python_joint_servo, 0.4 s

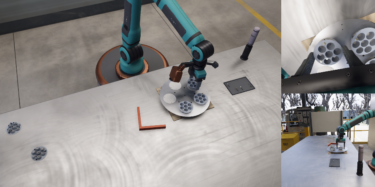R joints -39 1 113 0 65 115, 509 366 60, 1 0 -100, 97 24 1, 74. Base. Camera 1384 87 1046, -63 -1 -78, -2 100 0
arm.servo_j([-0.686, 0.023, 1.979, -0.005, 1.140, 2.014])
arm.gripper.move(0.074)
base.move(0.000, 0.000, 0.000)

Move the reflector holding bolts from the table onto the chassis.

arm.servo_j([-0.686, 0.025, 1.982, -0.004, 1.136, 2.010])
arm.gripper.move(0.068)
